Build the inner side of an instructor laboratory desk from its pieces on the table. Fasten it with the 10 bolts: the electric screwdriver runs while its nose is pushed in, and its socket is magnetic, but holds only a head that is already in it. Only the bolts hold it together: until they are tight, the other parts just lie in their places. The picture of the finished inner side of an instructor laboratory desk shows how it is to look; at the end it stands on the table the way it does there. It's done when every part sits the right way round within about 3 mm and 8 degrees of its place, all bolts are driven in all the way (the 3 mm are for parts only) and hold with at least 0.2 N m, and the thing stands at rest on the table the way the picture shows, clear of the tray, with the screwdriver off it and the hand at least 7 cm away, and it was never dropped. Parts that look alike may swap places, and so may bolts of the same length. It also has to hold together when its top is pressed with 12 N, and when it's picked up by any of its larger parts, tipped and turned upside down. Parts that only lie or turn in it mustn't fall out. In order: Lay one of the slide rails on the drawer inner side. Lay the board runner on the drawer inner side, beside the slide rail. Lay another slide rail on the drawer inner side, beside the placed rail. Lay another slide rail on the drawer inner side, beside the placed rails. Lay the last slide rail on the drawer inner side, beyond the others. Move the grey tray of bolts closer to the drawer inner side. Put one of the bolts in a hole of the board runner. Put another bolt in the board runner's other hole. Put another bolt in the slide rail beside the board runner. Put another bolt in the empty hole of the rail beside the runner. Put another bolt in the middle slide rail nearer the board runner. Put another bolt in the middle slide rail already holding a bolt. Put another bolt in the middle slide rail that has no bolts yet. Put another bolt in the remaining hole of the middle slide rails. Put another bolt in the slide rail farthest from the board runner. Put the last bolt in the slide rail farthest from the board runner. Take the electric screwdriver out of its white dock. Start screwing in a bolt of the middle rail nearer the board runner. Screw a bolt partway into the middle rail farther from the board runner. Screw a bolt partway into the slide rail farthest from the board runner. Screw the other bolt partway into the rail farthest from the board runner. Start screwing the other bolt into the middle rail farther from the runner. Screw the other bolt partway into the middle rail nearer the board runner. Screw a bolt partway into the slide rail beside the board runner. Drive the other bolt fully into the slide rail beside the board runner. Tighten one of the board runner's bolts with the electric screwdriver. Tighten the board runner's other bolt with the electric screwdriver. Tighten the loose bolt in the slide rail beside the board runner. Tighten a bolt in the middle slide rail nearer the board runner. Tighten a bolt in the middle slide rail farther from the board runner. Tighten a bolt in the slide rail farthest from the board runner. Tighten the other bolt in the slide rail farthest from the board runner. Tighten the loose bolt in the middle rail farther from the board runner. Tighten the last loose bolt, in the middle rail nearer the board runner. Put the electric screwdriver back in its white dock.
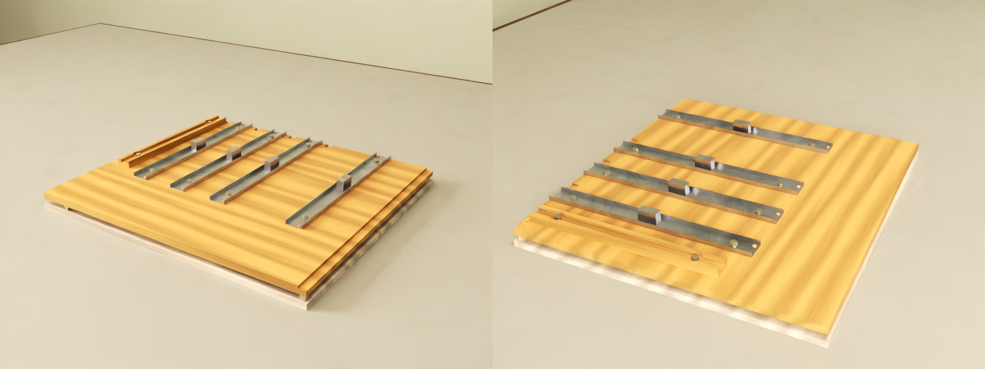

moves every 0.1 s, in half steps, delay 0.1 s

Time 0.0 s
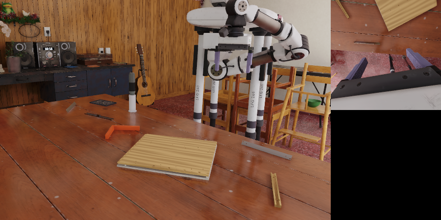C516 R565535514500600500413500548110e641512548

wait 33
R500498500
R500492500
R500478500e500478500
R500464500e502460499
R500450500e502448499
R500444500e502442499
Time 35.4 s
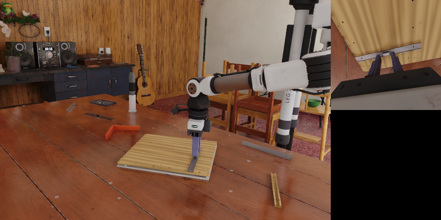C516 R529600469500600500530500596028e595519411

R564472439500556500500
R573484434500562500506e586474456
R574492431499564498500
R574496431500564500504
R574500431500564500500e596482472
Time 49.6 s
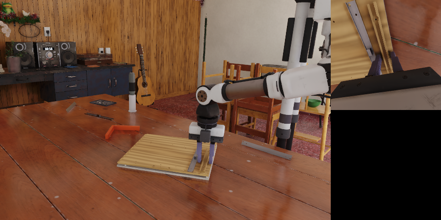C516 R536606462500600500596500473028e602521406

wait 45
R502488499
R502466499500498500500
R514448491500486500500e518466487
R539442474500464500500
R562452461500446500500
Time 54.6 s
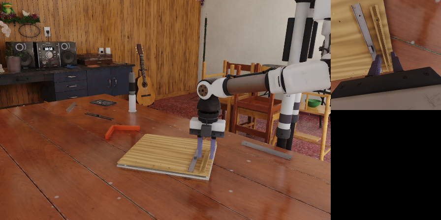C516 R538598460500600500598500480028e607515403

R575472454500434500500
R580488450500430500500e590490468
R580496450502428499500
R581498450502428499500
R579496448499428498500e601492485
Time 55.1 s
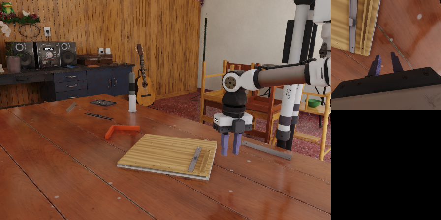C516 R557592448499600500592501540028e631514395

R581500448499428498500
R579500448500428500500
R581502450502428499500e608498504
R581498448499428498500
R581498450499430498500
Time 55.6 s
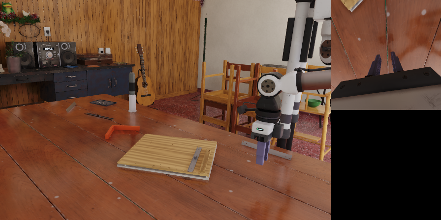C516 R578592434499600500548500587028e659512394

R580496450500430500500
R579498448500428500500e604494531
R579498448500428500500
R580498450499428498500
R580500450502430499500
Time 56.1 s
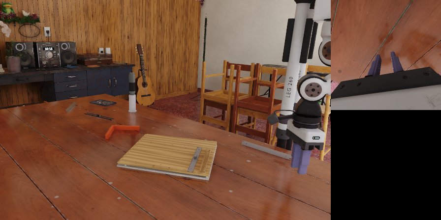C516 R599591420499600500485500599028e687512402

R580500450502430499500e586494553
R581498450500428500500
R581496450499428498500
R581498450499428498500
R580498450499430498500e558494557
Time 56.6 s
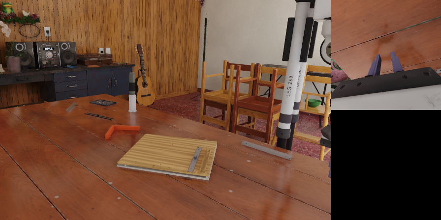C516 R618591408500600500433500574028e705511414

R579498448500430500500
R579498448500428500504
R581500450500428500500e541500551
R581498450500430500500
R580496450500430500497
